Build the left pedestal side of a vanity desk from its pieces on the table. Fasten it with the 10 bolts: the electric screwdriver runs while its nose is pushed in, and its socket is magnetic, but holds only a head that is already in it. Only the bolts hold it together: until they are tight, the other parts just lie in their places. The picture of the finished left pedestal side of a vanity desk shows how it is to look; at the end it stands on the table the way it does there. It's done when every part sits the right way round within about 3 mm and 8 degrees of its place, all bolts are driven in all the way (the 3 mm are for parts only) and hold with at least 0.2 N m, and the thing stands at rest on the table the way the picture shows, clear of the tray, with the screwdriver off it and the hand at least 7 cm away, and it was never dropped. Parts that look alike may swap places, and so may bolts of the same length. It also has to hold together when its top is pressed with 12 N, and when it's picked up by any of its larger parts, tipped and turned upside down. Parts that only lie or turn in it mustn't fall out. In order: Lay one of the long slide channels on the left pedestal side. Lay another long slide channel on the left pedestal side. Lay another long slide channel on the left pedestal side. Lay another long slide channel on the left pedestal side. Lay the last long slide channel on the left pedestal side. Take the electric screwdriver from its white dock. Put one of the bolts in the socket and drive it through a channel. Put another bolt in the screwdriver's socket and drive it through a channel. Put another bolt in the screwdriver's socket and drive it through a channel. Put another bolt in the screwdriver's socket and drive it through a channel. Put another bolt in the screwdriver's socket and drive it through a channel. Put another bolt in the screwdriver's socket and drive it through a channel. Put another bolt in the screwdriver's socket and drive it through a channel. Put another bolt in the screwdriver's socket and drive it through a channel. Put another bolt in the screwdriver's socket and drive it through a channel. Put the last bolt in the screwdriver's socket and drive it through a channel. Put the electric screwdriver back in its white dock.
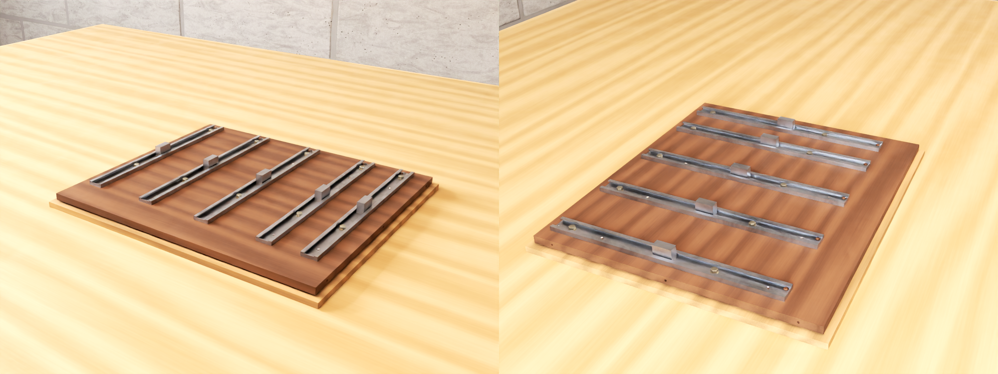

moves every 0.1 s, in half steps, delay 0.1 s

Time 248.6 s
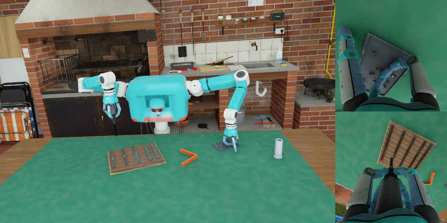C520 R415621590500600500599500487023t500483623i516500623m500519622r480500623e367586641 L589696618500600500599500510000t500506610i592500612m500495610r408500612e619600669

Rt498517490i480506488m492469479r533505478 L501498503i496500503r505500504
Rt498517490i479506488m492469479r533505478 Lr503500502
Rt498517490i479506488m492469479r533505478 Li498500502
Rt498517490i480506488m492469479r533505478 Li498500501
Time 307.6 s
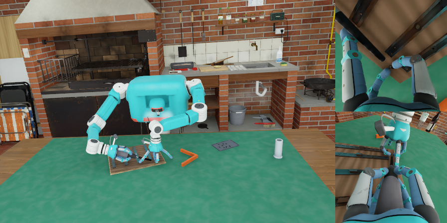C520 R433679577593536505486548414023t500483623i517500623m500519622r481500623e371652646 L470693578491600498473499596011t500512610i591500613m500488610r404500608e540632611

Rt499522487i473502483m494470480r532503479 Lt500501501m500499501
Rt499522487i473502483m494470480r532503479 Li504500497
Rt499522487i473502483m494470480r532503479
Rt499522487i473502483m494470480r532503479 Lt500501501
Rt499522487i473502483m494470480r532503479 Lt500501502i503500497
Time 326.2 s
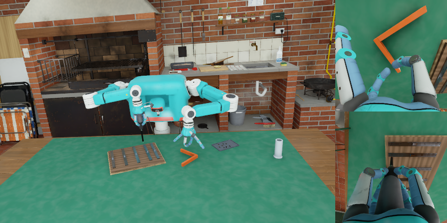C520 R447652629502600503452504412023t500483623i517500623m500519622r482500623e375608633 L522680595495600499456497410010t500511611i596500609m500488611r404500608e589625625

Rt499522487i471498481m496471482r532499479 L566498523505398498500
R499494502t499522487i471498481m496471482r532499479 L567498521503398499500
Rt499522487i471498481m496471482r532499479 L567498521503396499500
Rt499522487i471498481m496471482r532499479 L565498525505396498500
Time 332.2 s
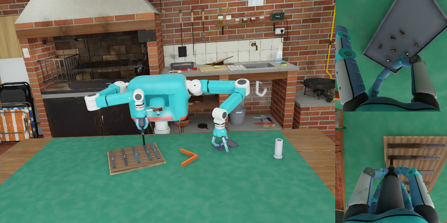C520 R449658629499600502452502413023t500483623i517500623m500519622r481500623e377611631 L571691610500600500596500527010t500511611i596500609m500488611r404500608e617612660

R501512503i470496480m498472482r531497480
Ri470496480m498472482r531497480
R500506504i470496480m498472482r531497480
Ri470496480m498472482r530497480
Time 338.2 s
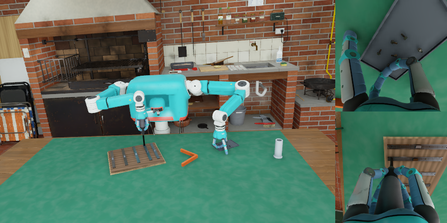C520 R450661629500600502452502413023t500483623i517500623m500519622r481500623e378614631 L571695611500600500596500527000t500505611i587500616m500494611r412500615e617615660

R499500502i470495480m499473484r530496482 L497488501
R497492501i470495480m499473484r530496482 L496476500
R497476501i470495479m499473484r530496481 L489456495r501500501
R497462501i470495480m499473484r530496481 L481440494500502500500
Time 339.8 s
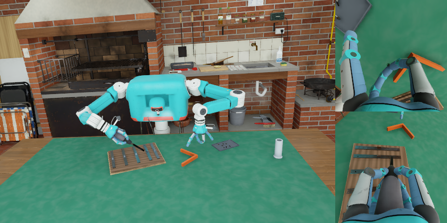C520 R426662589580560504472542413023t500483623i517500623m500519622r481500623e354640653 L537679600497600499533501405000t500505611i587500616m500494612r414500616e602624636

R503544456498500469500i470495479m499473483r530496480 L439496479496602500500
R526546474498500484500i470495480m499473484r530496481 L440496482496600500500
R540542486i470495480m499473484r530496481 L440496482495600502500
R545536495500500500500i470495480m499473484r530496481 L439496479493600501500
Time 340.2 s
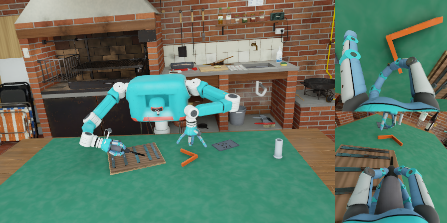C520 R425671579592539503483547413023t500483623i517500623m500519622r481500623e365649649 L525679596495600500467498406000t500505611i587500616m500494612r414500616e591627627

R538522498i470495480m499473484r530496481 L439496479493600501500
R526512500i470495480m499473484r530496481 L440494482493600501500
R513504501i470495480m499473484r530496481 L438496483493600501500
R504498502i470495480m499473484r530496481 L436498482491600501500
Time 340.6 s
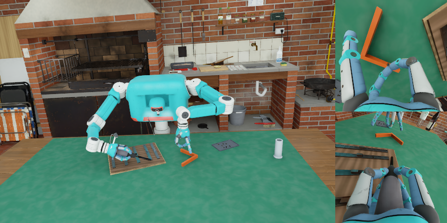C520 R434678577592538503484547413023t500483623i517500623m500519622r481500623e371652647 L510679591494600500408494462000t500505611i587500616m500494612r414500616e580627620

Ri470495480m499473484r530496481 L434500481491602501500
Ri470495480m499473484r530496481 L436500482492600499500
Ri470495480m499473484r530495481 L436498482492600499500
Ri470495480m499473484r530495481 L438496483491600501500
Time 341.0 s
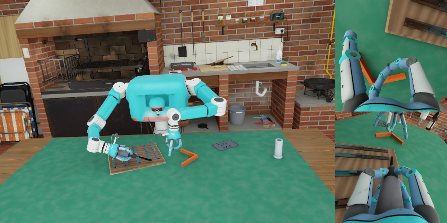C520 R434679577592538503483547413023t500483623i517500623m500519622r481500623e371652647 L496679587493600499407494536000t500505611i587500616m500494612r414500616e567626614

Ri470495480m499473484r530495481 L440498484491596501500
Ri470495480m499473484r530495481 L442504484491590501500
Ri470495480m499473484r530495481 L445516486493570501500
Ri470495480m499473484r530495481 L452526486496546500500
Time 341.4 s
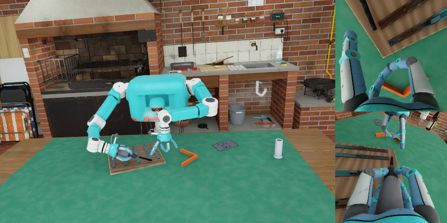C520 R434679577592539503483547413023t500483623i517500623m500519622r481500623e371652647 L482680583492600498453498588000t500505611i587500616m500494612r414500616e554625611

Ri470495480m499473484r530495481 L459534489496522500500
Ri470495480m499473484r530495481 L465538490
Ri470495480m499473484r530495481 L474532494500500500500
Ri470495480m499473484r530495481 L483522495500500500500
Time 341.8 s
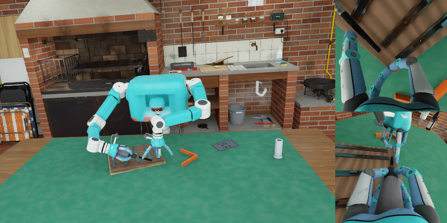C520 R434679577592539503483547413023t500483623i517500623m500519622r481500623e371652647 L474686580491600498473500596000t500505611i587500616m500494612r414500616e544628611

Ri470495480m499473484r530495481 L492516499
Ri470495480m499473484r530495481 L499514502
Ri470495480m499473484r530495481 L499508502
Ri470495480m499473484r530495481 L499504502
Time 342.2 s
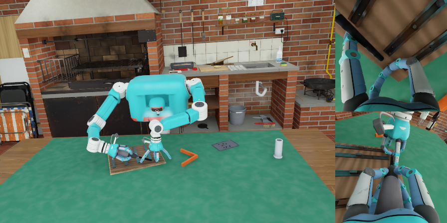C520 R434679577592539503484547413023t500483623i517500623m500519622r481500623e371652647 L471692579491600498473500596000t500505611i587500616m500494612r414500616e540630611

Ri470495480r530495481
Ri470495480r530495481
Ri470495480r530495481
Ri470495480r530495481
Ri470494480r530495481
Ri470494480r530495481
Ri470494480r530495481
Ri470494480r530495481
Ri470494480r530495481
Ri470494480r530495481
Ri470494480r530495481
Ri470494480r530495481
Ri470494480r530495481
Ri470494480r530495481
Ri470494480r530495481
Ri470494480r530495481
Ri470494480r530495481
Ri470494480r530495481
Ri470494480r530495481
R503498503i470494480r530495481
R510498508i470494480r530495481
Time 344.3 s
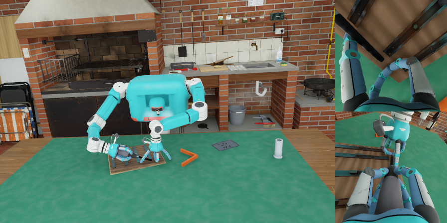C520 R434679577592538503484547413023t500483623i517500623m500519622r481500623e371652647 L470693579491600498473500596000t500506611i587500616m500494611r414500616e540630611

R513500510i470494480r530495481
R513502505i470494480r530495481 Lm500503499
R510502502i470494480r530495481
R506502500i470494480r530495481
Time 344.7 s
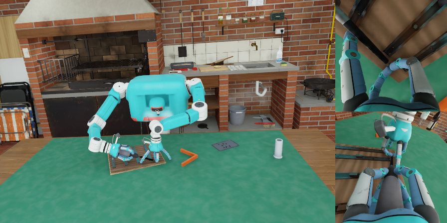C520 R436679578592538503484547413023t500483623i517500623m500519622r481500623e371653647 L470693579491600498473500596000t500506611i587500616m500494611r414500616e540630611

R504502502i470494480r530495481
R506500502i470494480r530495481
R506500500i470494480r530495480
R504498500i470494480r530495480
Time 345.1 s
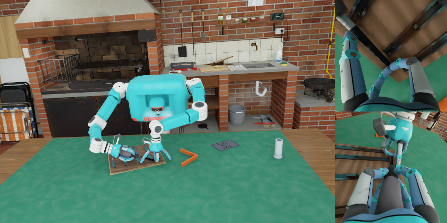C520 R438680578592538503484547413023t500483623i517500623m500519622r481500623e372654647 L470693579491600498473500596000t500506611i587500616m500494611r414500616e540630611

R503496499506502500500i470494480r530495480e502490496
R503498499519508501500i470494480r530495480
R504498500534514501500i470494480r530495480
R504498502545518501500i470494480r530495480
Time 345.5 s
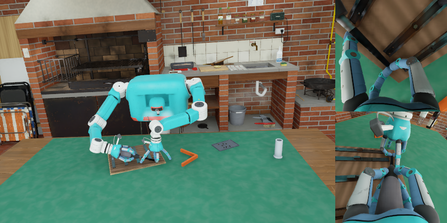C520 R438680578592538503481552417023t500483623i517500622m500519622r481500623e372653647 L470693579491600498473500596000t500506611i587500616m500494611r414500616e540630611

R504496500549520501500i470494480r530495480
R504498502551522502500i470494480r530495480
R504498502551522502500i470494480r530495480
R504498502551520502500i470494480r530495480
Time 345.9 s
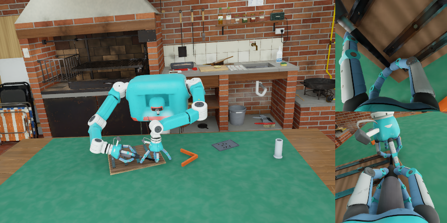C520 R438680578593538503472575440023t500483623i517500622m500519622r481500623e372652646 L470693579491600498473500596000t500506611i587500616m500494611r414500616e540630611

R504496502551520502500i470494480r530495480
R503496503553522503500i470494480r530495480
R503498503553522503500i470494480r530495480e492492499
R501498503551522502500i470494480m500473483r530495481
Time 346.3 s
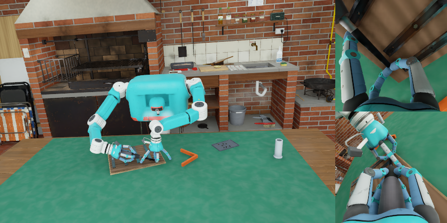C520 R438680578593537503464592482023t500483623i517500623m500519623r482500623e371651646 L470693579491600498473500596000t500506611i587500616m500494611r414500616e540630611

R502496501549520501500i470494480r530495481
R503496503548520500500i470494480r530495481
R503496503540518502500i470494480r530495481
R502498505532514500500i470494480r530495481
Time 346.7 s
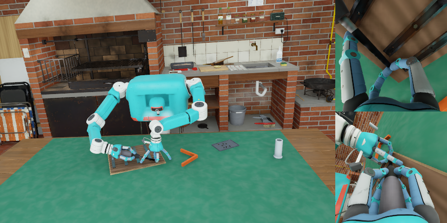C520 R438680578593536503464590523023t500483622i517500623m500519623r482500623e370650646 L470693579491600498473500596000t500506611i587500616m500494611r414500616e540630611

R503496503513504501500i470494480r530495481
R502496505480492500500i470494480r530495481
R502496505452480500500i470494480r530495481
R501498507435474499500i470494480r530495481e501504503
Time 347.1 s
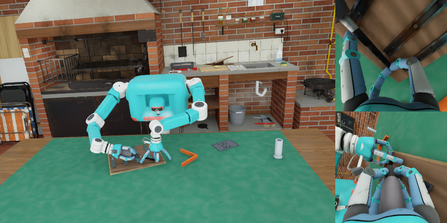C520 R439680579593536503465588531023t500483623i517500623m500519623r482500623e369650647 L470693579491600498473500596000t500506611i587500616m500494611r414500616e540630611

R500496504429470499500i470494480r530495481
R501496503426470500500i470494480r530495481
R502496501426470500500i470494480r530495481
R502496501426468500500i470494480r530495481
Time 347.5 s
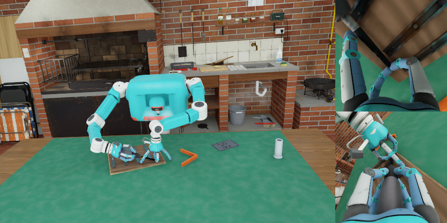C520 R438680579593537503464590477023t500483623i517500623m500519623r481500623e370651647 L470693579491600497473500596000t500506611i587500616m500494611r414500616e540630611

R502496501429470499500i470494480r530495481
R502496501432472498500i470494480r530495480
R500496500442476500500i470494480r530495480
R499494497459482500500i470494480r530495480
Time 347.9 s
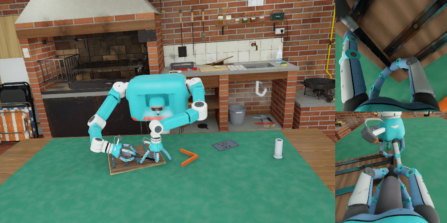C520 R439680579592538503476564427023t500483623i517500622m500519622r481500623e372653648 L470693579491600497473500596000t500506611i587500616m500494611r414500616e540630611

R493492497474488500500i470494480m500473483r530495480
R486490496i470494480r530495480
R481490499i470494480r530495480
R481492499i470494480r530495480 Lm500502498
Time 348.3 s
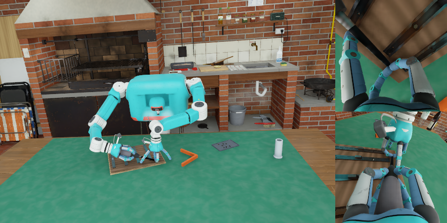C520 R437679578592539503484547413023t500483623i517500623m500519622r481500623e372653647 L470693579491600498473500596000t500505610i587500616m500496610r414500616e540630611

R484494498i470494480r530495481
Ri470494480r530495481
Ri470494480r530495480
Ri470494480r530495480
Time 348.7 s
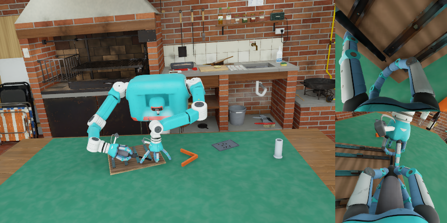C520 R434679578592539504484547413023t500483623i517500623m500519622r481500623e371652647 L470693579491600498473500596000t500505610i587500616m500496610r414500616e540630611

Rt500522487i470494480r530495481
Ri470494480r530495481
Ri470494480r530495480
Ri470494480r530495480
Ri470494480r530495480
Ri470494480r530495480
Ri470494480r530495480
Ri470494480r530495480
Ri470494480r530495480
Ri470494480r530495480
Ri470494480r530495480
Ri470494480r530495480
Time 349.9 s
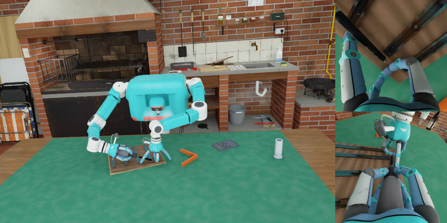C520 R434679578592539504483547413023t500483623i517500623m500519622r481500623e371652647 L470693579491600498473500596000t500504610i587500616m500495610r414500616e540630611

Ri470494480r530495480
Ri470494480r530495480
Ri470494480r530495480
Ri470494480r530495480
Ri470494480r530495480
Ri470494480r530495480
Ri470494480r530495480
Ri470494480r530495480
Ri470494481r530495481
Ri470494481r530495481
Ri470494480r530495480
Ri470494480r530495481
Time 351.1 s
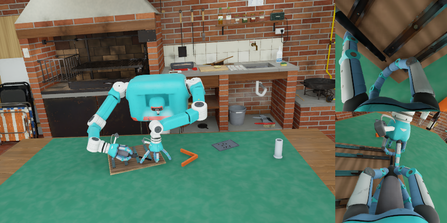C520 R434679578592539504483547413023t500483623i517500623m500519622r481500623e371652647 L470693579491600498473500596000t500504610i587500616m500495610r414500616e540630611

Ri470494480r530495481
Ri470494480r530495481
Ri470494480r530495481
R495492502i470494480r530495481 L501496503t500499500m500502499r499500500
R487484501i470494480r530495481 L503486503t500502500i504500497m500499500r496500498
R480472502i470494480r530495481e478486502 L507468505t500506501i508500494m500494501r493500495
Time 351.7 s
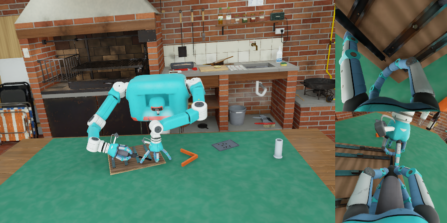C520 R433678578592539504484547413023t500483623i517500623m500519622r481500623e371652647 L470693579491600498473500596000t500504610i587500616m500495610r413500615e540630611

R477458503498500504500i470494480r530495481 L517448505t500508501i509500493m500492501r492500493
R485452509499500513500i470494480r530495481 L532440507500490500500
R508446516500500526500i470494480r530495481 L547446513503472499500
R533446525500500541500i470494480r530495481 L559462520506450500500
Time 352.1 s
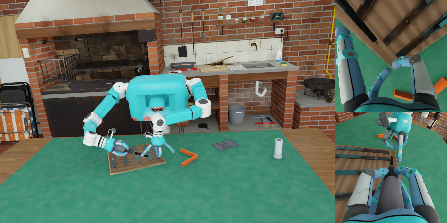C520 R429671578590543503481546413023t500483623i517500623m500519622r481500623e365648648 L474684580491600497470500596009t500511611i595500610m500489611r406500610e545626610

R559444535499498554500i470494480r530495481 L567480521508426501500i501500499r499500500
R577442543499498560500i470494480r530495481 L573492522508408501500
R587442541497500564500i470494480r530495481 L575496523509402499500
R588444539499500565500i470494480r530495481 L572496524509400499500
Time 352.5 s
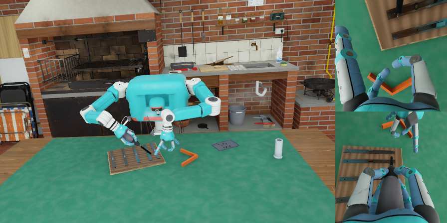C520 R441661585568573504467536413023t500483623i517500623m500519622r481500623e363634642 L488679584492600498427495568011t500512611i596500609m500488611r403500608e560624612

R588442539499500565500i470494480r530495481 L572498524508398501500
R581446540498502562500i470494480m501473483r530495481 L574498524508398501500
R573456537498502558500i470494480m501473483r530495481 L574498524509400499500
R562472532497500549500i470494480m501473483r530495481 L573498522509398499500
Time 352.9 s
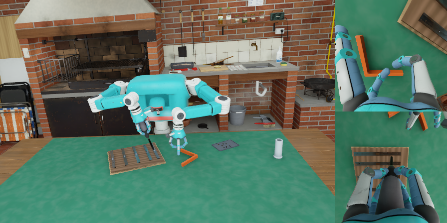C520 R460650594522598503453513413023t500483623i517500623m500519622r482500623e383613630 L506679589493600499401493491012t500512611i596500608m500488611r404500609e575625617

R545494521499500534500i470494480m501473483r530495481 L575500518507398499500
R528510512499500519500i470494480m501473483r529495481 L575500518507398499500
R510516506500500506500i470494480m501473483r529495481 L572500519506400500500
R502512505i470494480m501473483r529495481 L571498521504400500500
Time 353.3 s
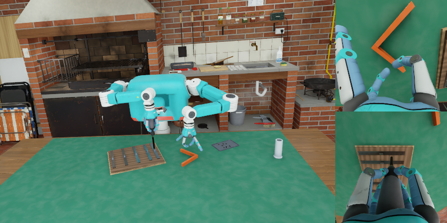C520 R468650598499600501452501413023t500483623i517500623m500519622r482500623e402605626 L522679593494600500435496424012t500512611i596500608m500488611r404500609e589625625

R498504504i470494480m501473483r529495481 L570498525505400498500
R499498502i470494480m501473483r529495481 L570498525505398498500
Ri470494480m501473483r529495481 L572498524504398500500
Ri470494480m501473483r529495481 L573498522504400500500
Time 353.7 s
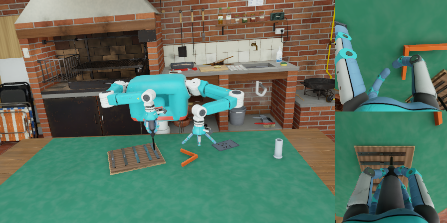C520 R468652598500600502451501413023t500483623i517500623m500519622r482500623e402606626 L536680597495600499496499400012t500512611i596500608m500488611r404500609e601623635

Ri470494480m501473483r529495481 L573498522504398500500
R499496502i470494480m501473483r529495481 L572500524504398500500
Ri470494480m501473483r529495481 L572500526503400499500
Ri470494479m501473483r529495481 L574498526503400497500
